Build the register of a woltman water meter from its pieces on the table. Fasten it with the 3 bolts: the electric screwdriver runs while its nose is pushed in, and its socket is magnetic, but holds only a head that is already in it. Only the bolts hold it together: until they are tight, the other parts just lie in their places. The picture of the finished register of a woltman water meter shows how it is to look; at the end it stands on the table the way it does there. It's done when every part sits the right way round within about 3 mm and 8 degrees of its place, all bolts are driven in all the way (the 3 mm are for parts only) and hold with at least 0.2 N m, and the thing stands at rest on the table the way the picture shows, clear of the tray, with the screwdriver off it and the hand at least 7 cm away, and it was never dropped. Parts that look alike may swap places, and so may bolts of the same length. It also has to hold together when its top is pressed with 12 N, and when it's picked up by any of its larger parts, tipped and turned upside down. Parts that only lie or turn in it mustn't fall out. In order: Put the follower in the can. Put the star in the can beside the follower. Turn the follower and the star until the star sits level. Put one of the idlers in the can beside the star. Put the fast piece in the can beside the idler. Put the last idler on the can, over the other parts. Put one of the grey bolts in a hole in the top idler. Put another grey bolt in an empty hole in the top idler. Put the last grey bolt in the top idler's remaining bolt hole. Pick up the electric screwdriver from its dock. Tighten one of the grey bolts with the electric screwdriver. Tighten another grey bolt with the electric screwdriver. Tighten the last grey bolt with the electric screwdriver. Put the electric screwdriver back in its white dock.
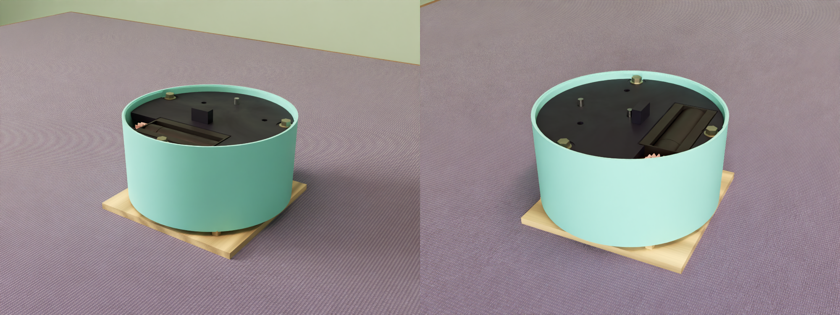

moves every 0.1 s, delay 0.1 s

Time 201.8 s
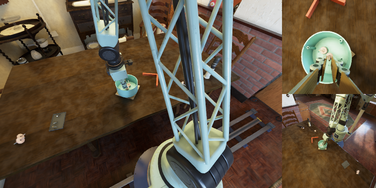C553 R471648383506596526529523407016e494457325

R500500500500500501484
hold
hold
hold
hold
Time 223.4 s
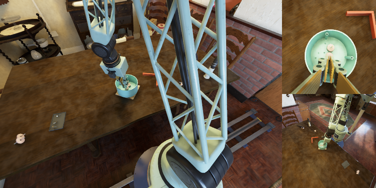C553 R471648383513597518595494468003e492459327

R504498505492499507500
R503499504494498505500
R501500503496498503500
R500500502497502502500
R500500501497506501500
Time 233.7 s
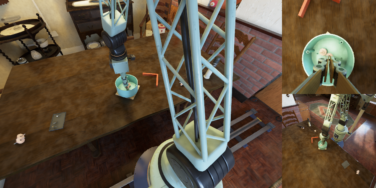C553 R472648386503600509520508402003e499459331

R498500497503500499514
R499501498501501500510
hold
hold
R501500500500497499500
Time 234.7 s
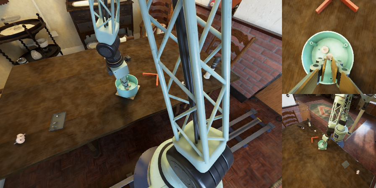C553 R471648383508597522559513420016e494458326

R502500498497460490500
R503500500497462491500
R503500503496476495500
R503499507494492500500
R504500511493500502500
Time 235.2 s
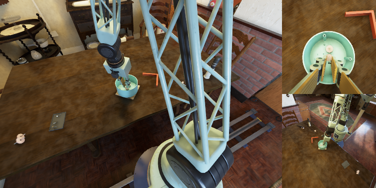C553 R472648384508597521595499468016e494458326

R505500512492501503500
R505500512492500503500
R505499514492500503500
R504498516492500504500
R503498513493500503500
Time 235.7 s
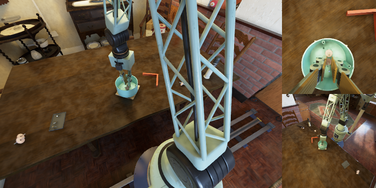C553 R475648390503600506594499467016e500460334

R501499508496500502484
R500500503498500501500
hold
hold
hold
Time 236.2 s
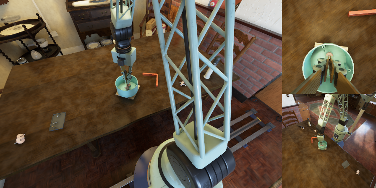C553 R475647393500600499594500467003e503461338

hold
hold
R500500500500506500500
R500500500500513500500
R499500500500522500500
R499500501500531500500
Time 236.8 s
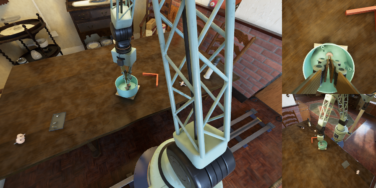C553 R475647393500600500591500458003e503461338

R498500502500536500500
R498500502500538500500
R498501502500537500500
R499501502500534500500
R499501501500527500500
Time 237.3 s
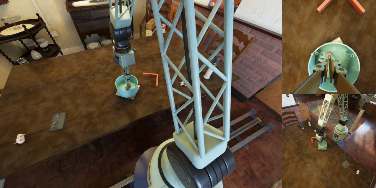C553 R474647394501600500547499412003e502462339

R499501501500519501500
R500501500500510501500
R500501500500503500514
R500501500500500500510
hold
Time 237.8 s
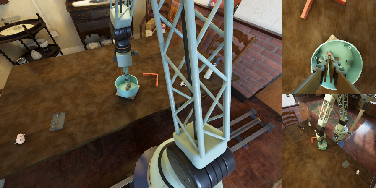C553 R474647394500600500518500402003e502462339

hold
R500500500500499500500
R500500499500495500500
R500500499500489500500
R501500498500480500500
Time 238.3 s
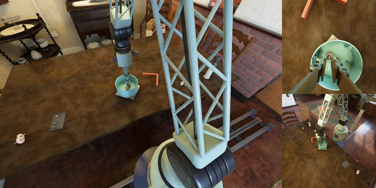C553 R474648394500600500521500402016e502462339

R501500498500471500500
R501500499500466500500
R501500499500463499500
R502500499500462499500
R502500498501464500500
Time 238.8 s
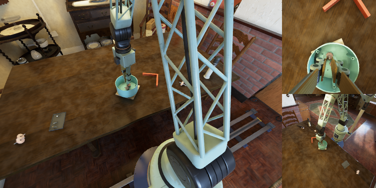C553 R474648393500600500568499427016e502462339

R501500497501470500500
R499500495502479499500
R498501491505489497500
R497501486509496496500
R496500483510500496500
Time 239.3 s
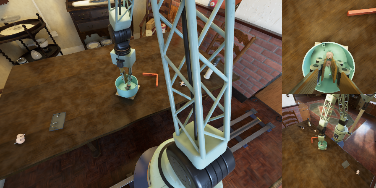C553 R474648391502600504594499467016e501461336

R495499485509500497500
R496500488508500497500
R496500490506500498500
R496500491505501498500
R497501494504511501500
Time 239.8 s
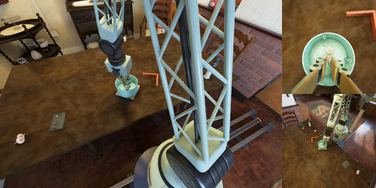C553 R473648384507598520595500467016e496458327

R496501498503527505500
R498500501503538509500
R498500501503542510500
R499500502503542510500
R499501503503541510500
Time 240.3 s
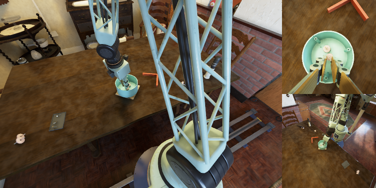C553 R471648383509597523567511427016e493458325

R500500503503538509500
R499500501502524505500
hold
R500500500
hold
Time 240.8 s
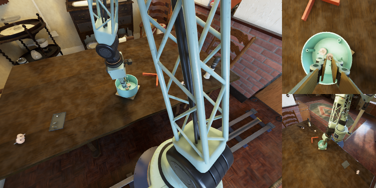C553 R471648384509597522519521404016e493458326

hold
hold
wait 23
R500500500500500501500
R501500499501500501500
R501500498503499502500
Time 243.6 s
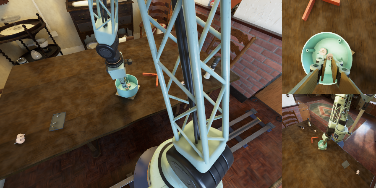C553 R471648384508597523520521404016e493458326

R500501497504498503500
R501501496504498503500
R500500497503498502500
R500500498
hold
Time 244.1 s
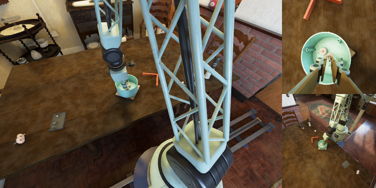C553 R471649383504596528521527406016e494457324

hold
R500500500500500500484
hold
hold
hold
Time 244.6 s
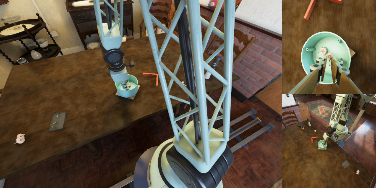C553 R471648383504596529522528406008e494457324

hold
hold
hold
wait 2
R501500502498500500500
R502499503496499499500
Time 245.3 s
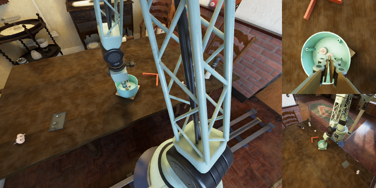C553 R471649383504596529522527406003e494457324

R501499503495498499500
R499499503495498500500
R500499505494498500500
R500500505494498500500
R500500505493497500500
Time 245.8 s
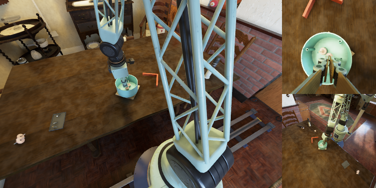C553 R471648384504598521524519405003e496457327

R499500505492497500500
R499500505493497501500
R500500503495497501500
R501500502497500502500
R500500502497504502500
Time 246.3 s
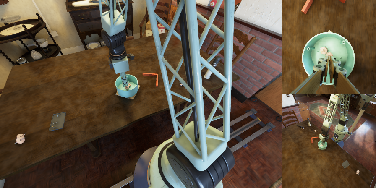C553 R471648386503600507530506405003e498459332

R500499502497507502500
R500499501497506501500
R500499501498502501500
R500500501498497501500
R501500501498496501500
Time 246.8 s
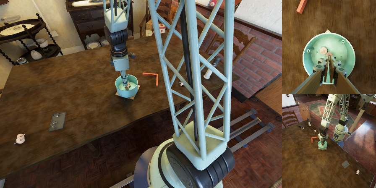C553 R471648387501600501522501402003e500460334

hold
hold
R500500500
hold
hold
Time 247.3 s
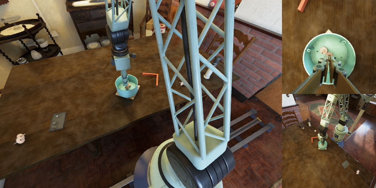C553 R471648387500600500525500403003e501460335

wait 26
R501500500
R502500501
hold
hold
R500500500500500499514
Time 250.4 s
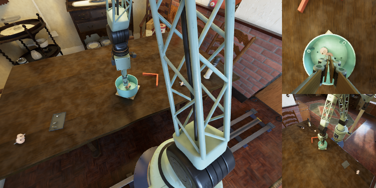C553 R472648387500600500525500403003e501460335

R500500500500500499510
hold
hold
hold
hold
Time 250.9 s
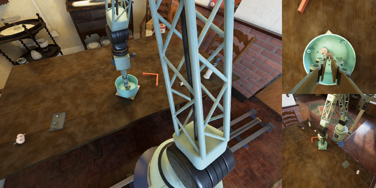C553 R472648387501600500525499403016e500460335

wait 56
R500498500
R500495500
R500490500
R500485501
R501479501
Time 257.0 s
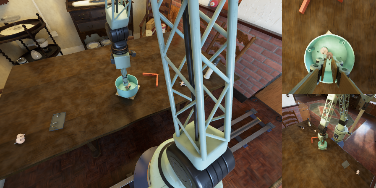C553 R472645387501600500525500403016e501459334

R503476501500501500535
R508473501
R515474501500502501500
R526476502499503501500
R536481503499504502500
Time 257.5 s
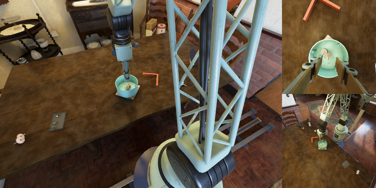C553 R476631388499600500523500403052e509453324

R543486505499506502500
R547489505499507502500
R552493505499507501500
R555496505499507501500
R556498505500508501500
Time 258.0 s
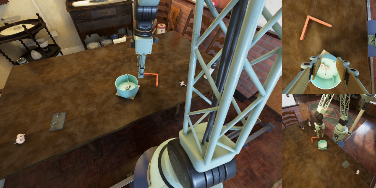C553 R501624390493600499512500401051e525448319

R555500505500508501500
R555502504500508500500
R554505506499509500500
R553506508499509500500
R553505510500508499500
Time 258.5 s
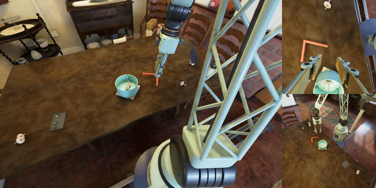C553 R529625393486599500496499400051e540447320

R553506509500508499500
R554509507500508500500
R554511505500508500500
R553512504500507500500
R552514504501507499500
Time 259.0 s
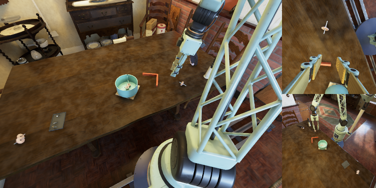C553 R555628397482598502483499401051e555450325

R553516504501507499500
R549519503500506499500
R543523505500505499500
R530526504501504499500
R519525502
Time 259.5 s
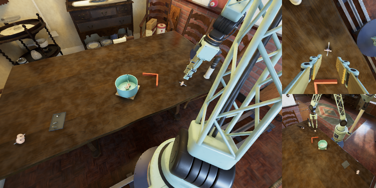C553 R582638400479598505472498404051e572457334

R508524501500502498500
R500521501500501498500
R497516501
R497509500
R499504500
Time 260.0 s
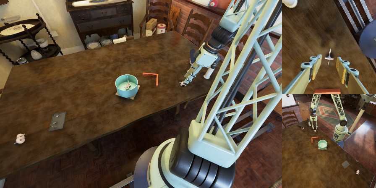C553 R585649400479598505470499405051e578463342

R500501500
hold
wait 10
R500501500
R499504500
R499507500
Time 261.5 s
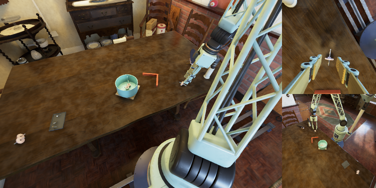C553 R585650400480598506470499405051e578463343

R497511500500499500500
R496515500
R495516500
R496514501
R496511501
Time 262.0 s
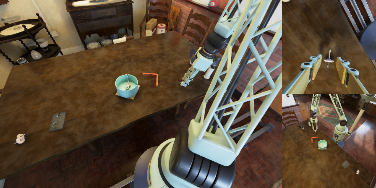C553 R583657400480598505471499404051e579467348

R498510501
R498506500
R499503500
hold
R500501500
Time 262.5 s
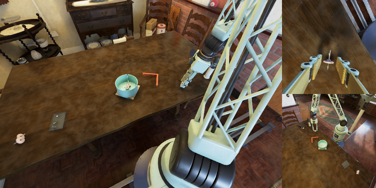C553 R582660401480598505471499404051e580469352

hold
R500500501500500500460
R500500501500500500460
R500500500500500500460
R500500500500500500460
R500500500500500500466
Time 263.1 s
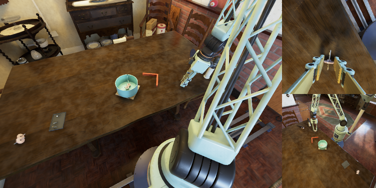C553 R582661401480598505471499404034e580469352

R500500500
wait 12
R500499500
R500496500
R499493501
R498489501499500500500
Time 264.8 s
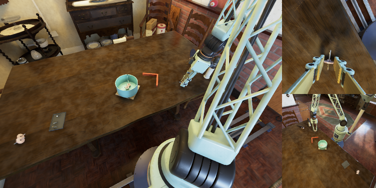C553 R582660401480598505471499404034e580469351

R496487501496500500500
R493487502492500498500
R491489502489501496500
R490492502487501492500
R491496502486501489500
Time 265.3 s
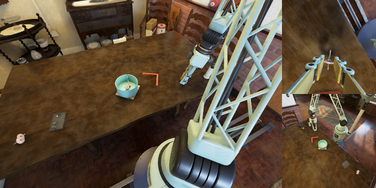C553 R579653401483598496470491405034e574466350

R492500503486501485500
R493501502487500482500
R494501502489500479500
R494501504491499476500
R495501506493498474500
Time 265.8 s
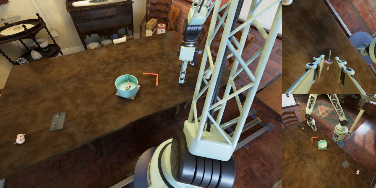C553 R576652402505597476465479409034e558471360

R495501507496497472500
R494503509499495472500
R493505510502494474500
R493509509503495480500
R495512505503496487500
